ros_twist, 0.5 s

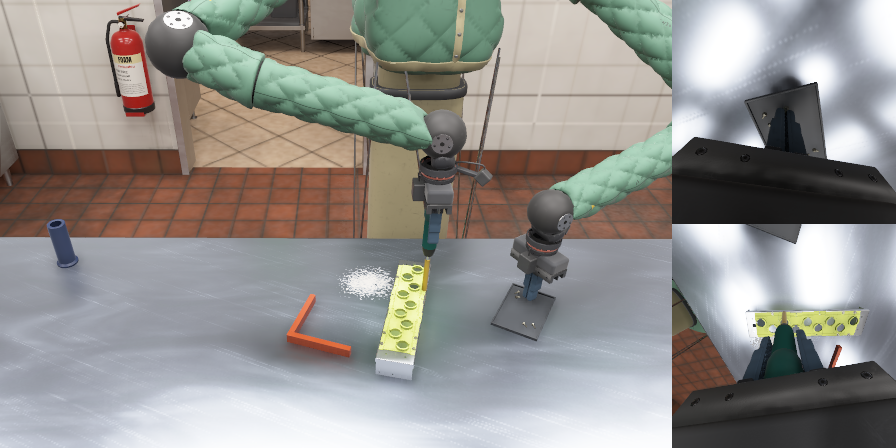R 631 -47 192, 2 0 -100, 100 0 2, 34. L 616 180 20, 0 -2 -100, 85 53 -1, 2. Base. Camera 1618 -223 877, -83 -1 -56, -1 100 0

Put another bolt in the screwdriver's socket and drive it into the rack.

right_twist: {linear: {x: -0.057, y: 0.013, z: -0.003}, angular: {x: -0.09, y: -0.38, z: -0.01}}
right_gripper: {position: 0.000}
left_twist: {linear: {x: 0.021, y: -0.040, z: 0.065}, angular: {x: -0.24, y: 0.08, z: 0.92}}
left_gripper: {position: 0.000}
cmd_vel: {linear: {x: 0.000, y: 0.000}, angular: {z: 0.000}}
